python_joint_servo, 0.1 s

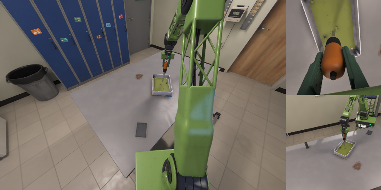R joints 6 34 96 0 50 0, 864 -90 250, 1 0 -100, 11 99 0, 36. Torso joints 582. Base. Head -4 46. Camera 21 189 745, 69 -5 -72, -7 -100 0
arm.servo_j([0.111, 0.591, 1.672, -0.008, 0.868, 0.000])
arm.gripper.move(0.036)
torso.move(0.582)
base.move(0.000, 0.000, 0.000)
head.move(-0.069, 0.803)

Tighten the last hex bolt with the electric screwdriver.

arm.servo_j([0.137, 0.531, 1.770, -0.009, 0.838, 0.009])
arm.gripper.move(0.000)
